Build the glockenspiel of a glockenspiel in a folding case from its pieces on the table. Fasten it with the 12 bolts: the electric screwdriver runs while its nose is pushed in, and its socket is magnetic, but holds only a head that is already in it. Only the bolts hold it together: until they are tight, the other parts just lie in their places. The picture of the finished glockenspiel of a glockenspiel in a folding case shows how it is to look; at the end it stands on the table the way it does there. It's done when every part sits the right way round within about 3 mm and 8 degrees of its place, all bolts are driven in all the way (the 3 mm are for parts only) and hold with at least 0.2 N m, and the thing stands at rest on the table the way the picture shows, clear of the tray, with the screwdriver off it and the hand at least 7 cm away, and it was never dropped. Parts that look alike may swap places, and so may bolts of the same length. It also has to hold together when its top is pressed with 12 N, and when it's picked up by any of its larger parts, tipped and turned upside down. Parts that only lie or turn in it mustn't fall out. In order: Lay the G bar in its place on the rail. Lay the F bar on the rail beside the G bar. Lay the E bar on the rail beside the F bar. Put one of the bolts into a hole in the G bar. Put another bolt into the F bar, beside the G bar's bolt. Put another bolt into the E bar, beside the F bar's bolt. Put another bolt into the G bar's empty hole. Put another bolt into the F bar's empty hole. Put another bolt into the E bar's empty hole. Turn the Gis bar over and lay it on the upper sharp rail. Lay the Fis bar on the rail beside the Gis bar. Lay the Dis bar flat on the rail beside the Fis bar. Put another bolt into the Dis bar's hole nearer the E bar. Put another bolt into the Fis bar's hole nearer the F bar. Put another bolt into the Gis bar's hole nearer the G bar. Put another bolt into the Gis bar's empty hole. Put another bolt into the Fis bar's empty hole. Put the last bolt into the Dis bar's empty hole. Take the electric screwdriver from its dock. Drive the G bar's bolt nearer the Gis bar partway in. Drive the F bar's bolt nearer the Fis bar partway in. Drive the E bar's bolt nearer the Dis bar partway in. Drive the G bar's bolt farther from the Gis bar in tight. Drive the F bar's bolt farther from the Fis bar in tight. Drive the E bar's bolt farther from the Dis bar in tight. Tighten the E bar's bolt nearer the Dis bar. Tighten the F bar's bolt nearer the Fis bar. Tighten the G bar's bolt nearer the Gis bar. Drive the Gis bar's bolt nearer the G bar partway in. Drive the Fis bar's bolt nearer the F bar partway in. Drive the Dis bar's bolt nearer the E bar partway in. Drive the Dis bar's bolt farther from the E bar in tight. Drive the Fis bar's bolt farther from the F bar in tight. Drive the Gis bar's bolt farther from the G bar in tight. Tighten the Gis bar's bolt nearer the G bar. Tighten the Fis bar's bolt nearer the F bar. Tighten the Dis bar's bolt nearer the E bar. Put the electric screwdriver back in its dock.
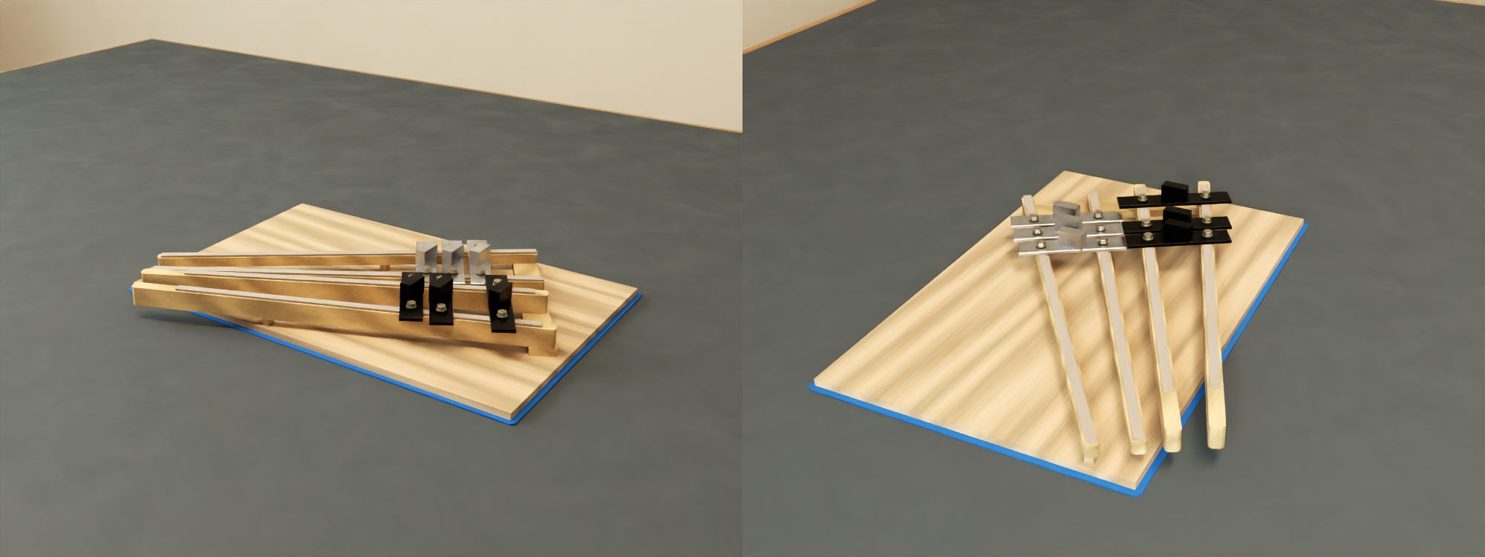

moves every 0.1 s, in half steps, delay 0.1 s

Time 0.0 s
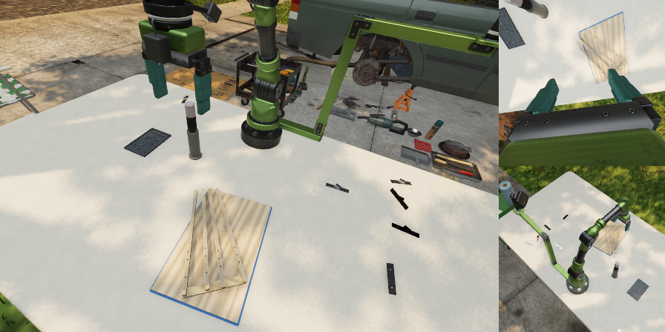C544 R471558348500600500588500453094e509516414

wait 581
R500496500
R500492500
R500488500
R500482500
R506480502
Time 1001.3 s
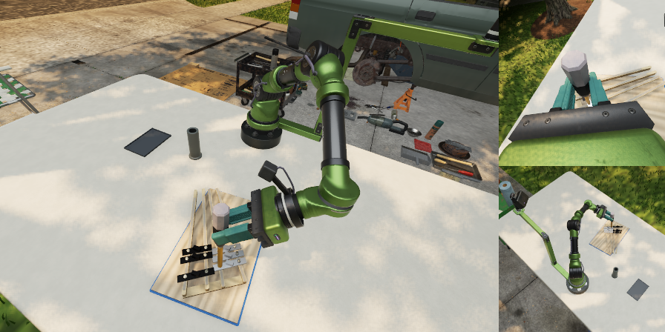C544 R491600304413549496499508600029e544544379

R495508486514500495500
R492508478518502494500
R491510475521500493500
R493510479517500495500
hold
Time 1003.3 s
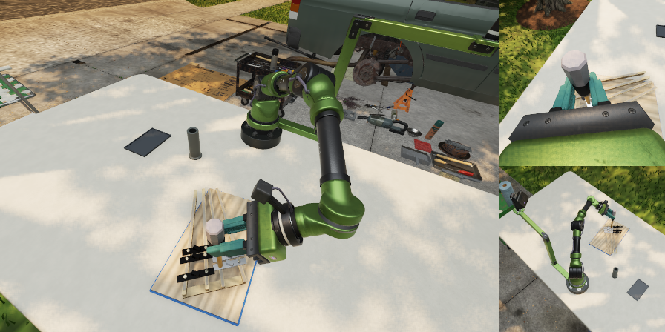C544 R489600299415553504499492600029e540552372

R501504511490502503500
R501506511492502501500
hold
R499506504497500500500
hold
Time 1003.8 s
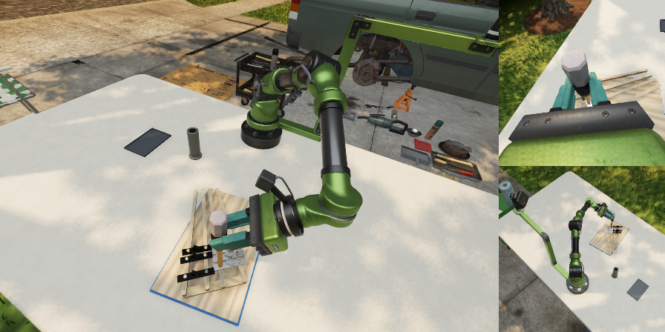C544 R490600301414551500500499600029e542548375

hold
hold
hold
hold
hold
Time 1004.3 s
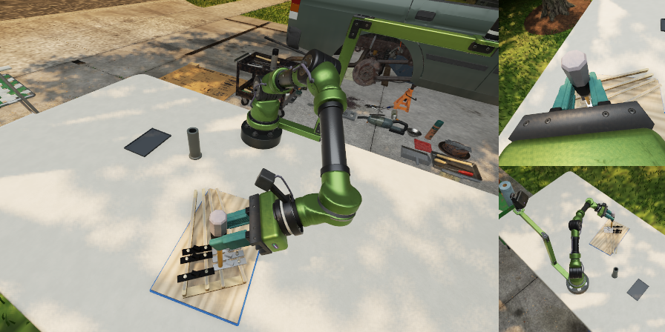C544 R490600301414551500499500600029e542547376

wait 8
R500506500
R500508500
hold
hold
hold
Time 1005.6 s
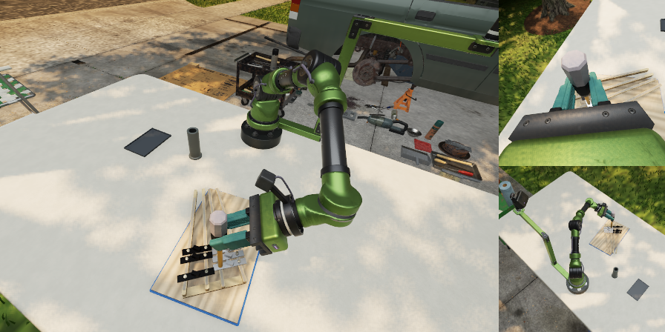C544 R490600301414551500500499600029e542548376

hold
hold
hold
hold
hold
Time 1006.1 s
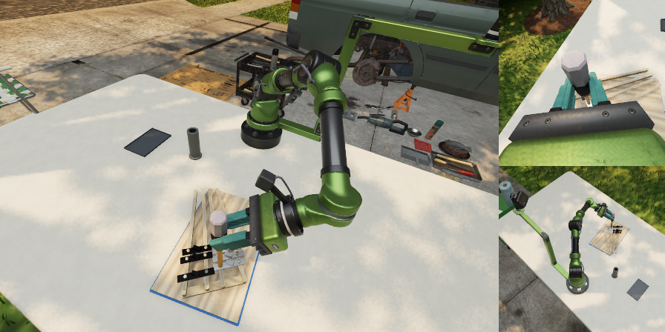C544 R490600301414551500500499600029e542548376

hold
hold
hold
hold
hold
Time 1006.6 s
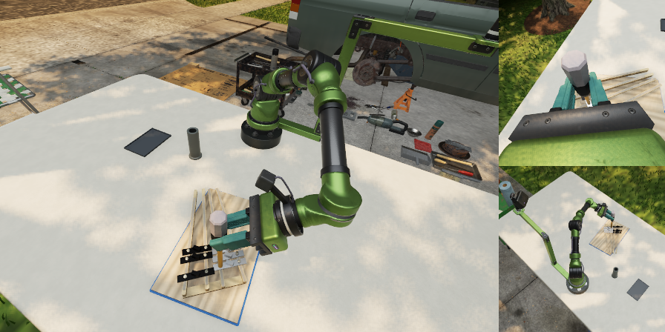C544 R490600301414551500500499600029e542548376

hold
hold
hold
hold
hold
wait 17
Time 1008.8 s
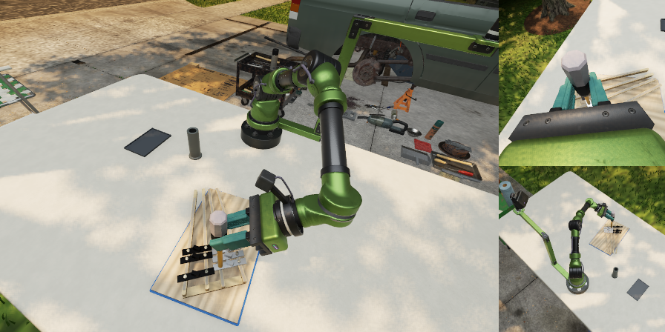C544 R490600301414551500500499600029e542548375

hold
hold
hold
hold
hold
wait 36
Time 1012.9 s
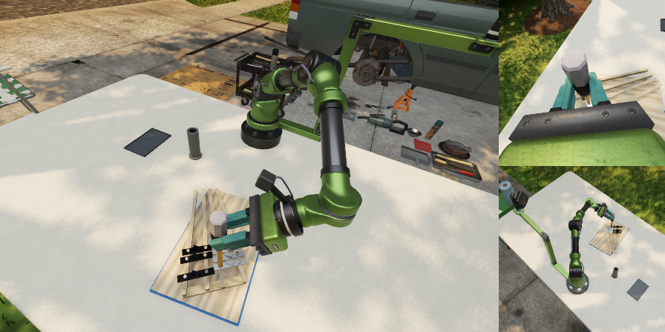C544 R490600301414551500500499600029e542548375

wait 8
R499504502
R499500502
R499494502
R500484500
R502472504
R507468511
